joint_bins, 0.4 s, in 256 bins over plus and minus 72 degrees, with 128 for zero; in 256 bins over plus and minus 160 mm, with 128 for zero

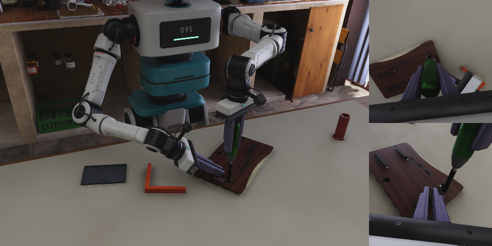R joints 27 31 -39 92 -99 56 -52, 496 -31 32, 21 79 -58, 97 -26 0, 9. L joints 93 1 -91 58 -87 91 78, 537 -18 162, 0 0 -100, 34 -94 0, 32. Torso joints 337. Base. Camera 1269 -531 774, -77 37 -52, 42 91 2

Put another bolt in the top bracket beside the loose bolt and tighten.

128 128 128 128 128 128 128 19 128 128 128 128 128 128 128 1 128 128 128 128
